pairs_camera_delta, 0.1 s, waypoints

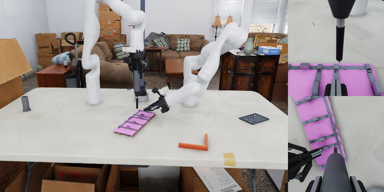R -39 -117 1322, 0 94 34, -75 -23 63, 38. L 20 74 1352, -78 35 51, 42 -30 85, 0. Camera 585, 0 -94 -33

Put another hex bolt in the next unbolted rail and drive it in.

R: position x=+1 y=+21 z=+8 grip=-10 | L: position x=+3 y=+22 z=+6 rotation rx=-1.2 ry=+0.5 rz=-2.5
